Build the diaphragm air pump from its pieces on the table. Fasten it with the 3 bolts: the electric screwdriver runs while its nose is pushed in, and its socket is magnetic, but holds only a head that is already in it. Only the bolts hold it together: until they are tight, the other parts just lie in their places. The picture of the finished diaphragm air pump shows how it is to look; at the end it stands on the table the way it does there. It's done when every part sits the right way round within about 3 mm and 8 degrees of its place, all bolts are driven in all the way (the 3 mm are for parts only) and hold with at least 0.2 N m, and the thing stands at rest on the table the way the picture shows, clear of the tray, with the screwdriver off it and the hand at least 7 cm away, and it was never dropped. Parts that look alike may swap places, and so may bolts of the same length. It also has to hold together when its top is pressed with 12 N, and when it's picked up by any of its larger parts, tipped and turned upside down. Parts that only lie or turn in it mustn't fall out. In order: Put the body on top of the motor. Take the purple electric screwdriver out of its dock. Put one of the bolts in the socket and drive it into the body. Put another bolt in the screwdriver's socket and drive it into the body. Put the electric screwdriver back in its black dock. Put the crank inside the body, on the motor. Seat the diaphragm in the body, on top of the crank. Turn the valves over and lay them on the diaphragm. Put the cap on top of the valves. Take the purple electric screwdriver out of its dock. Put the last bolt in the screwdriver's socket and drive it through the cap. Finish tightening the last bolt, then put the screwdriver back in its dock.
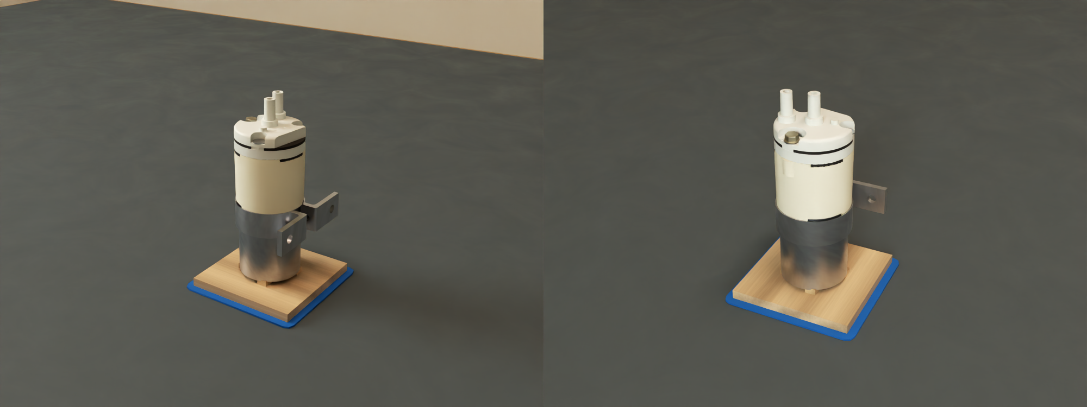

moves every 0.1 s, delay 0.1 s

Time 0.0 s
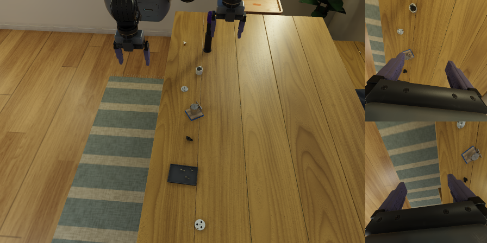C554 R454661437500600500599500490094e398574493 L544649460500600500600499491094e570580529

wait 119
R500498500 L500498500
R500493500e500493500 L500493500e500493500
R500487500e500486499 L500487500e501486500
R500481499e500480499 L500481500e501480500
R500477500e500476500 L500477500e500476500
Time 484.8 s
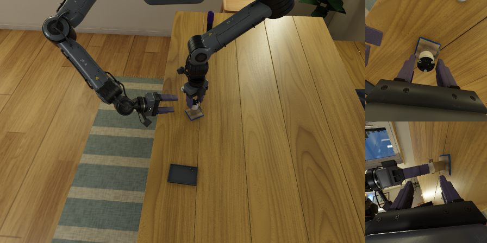C554 R492704419591530527472595486060e386638453 L514712425500600500582500557045e574600438

hold
L500500501500500500497
hold
L500500500500500500497
hold
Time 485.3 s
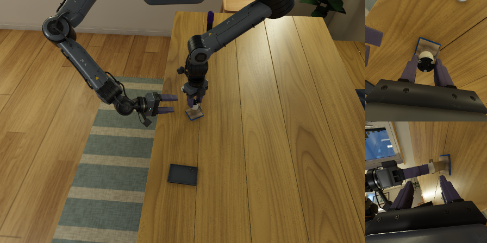C554 R492704419591530527472595486060e386638453 L514712425500600500582500557039e574600438

L500500500500500500497
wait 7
L500500500500500500512
hold
hold
hold
hold
hold
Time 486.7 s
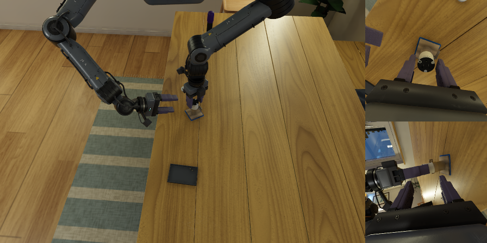C554 R492704419591530527472595486060e386638453 L513712425500600500582500557048e573600438

L500497500
L500491500
L501486500
L501485499
L500486499
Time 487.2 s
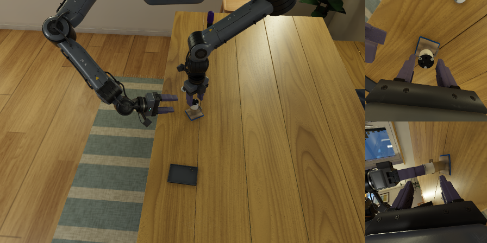C554 R492704419591530527472595486060e386638453 L514707425500600500582500557048e574597438

L499486500
L500489500
hold
hold
hold
hold
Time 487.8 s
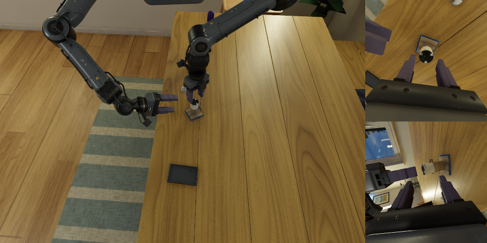C554 R492704419591530527472595486060e386638453 L514702425500600500582500557048e576594439

Le504510500
hold
L500500500
hold
hold
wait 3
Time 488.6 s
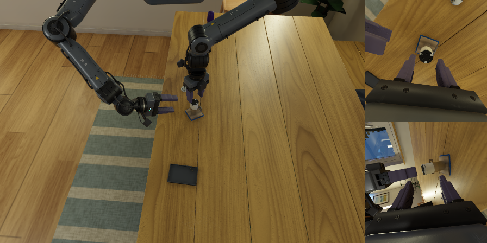C554 R492704419591530527472595486060e386638453 L514702425500600500582500557048e577596439

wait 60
R498495500 L500495501
R495486499 L500487501500500500505
R488476497500501501500 L499481504
R482467496499501504500 L498481508500501500500
R475464496498502509500 L494491519500502500500
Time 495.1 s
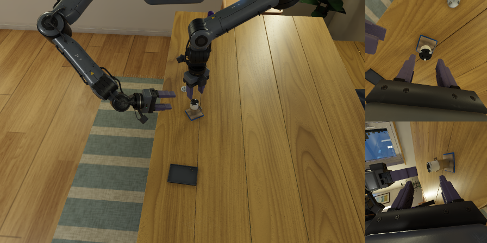C554 R488696418591532526471595487060e382635454 L513696427500600500582501557050e578593440

R471465496497504514500 L490505532500503499497
R468467497496506517500 L488516541501504499500
R466467498496506518500 L488521543501504500500
R464467498496506519500 L489523544500504500500
R463468499496507519500 L489522545500504500500
